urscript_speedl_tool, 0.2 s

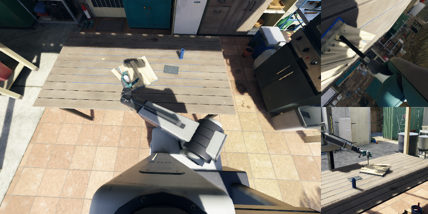R -234 727 547, 50 3 87, -86 12 49, 93, tips 15 -10 122, 21 104 119, 4 105 123, -13 105 120, -29 102 98. Base. Camera 884, 0 93 36, 100 0 0

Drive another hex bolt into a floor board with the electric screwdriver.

speedl(in_tool([-0.002, 0.001, 0.030, 0.00, 0.00, 0.00]), a=5)
rq_move(0)
set_thumb([0.000, 0.000, 0.000])
set_index([0.000, 0.000, 0.000])
set_middle([0.000, 0.000, 0.000])
set_ring([0.000, 0.000, 0.000])
set_little([0.000, 0.000, 0.000])
set_base([0.000, 0.000, 0.00])
